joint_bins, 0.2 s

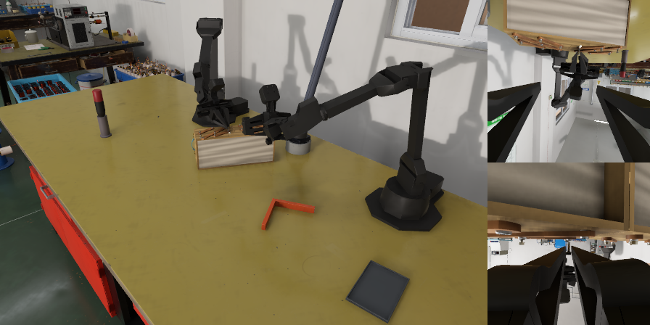R joints 42 -4 138 111 40 -139, 276 -113 149, 13 92 -37, -99 11 -8, 6. L joints 38 10 107 83 65 -112, 299 51 224, -29 -91 -28, 95 -31 1, 66. Camera 1002 781 664, -58 -64 -50, -74 67 1

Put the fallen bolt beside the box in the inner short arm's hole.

128 129 129 130 129 126 13 128 128 128 128 128 128 255
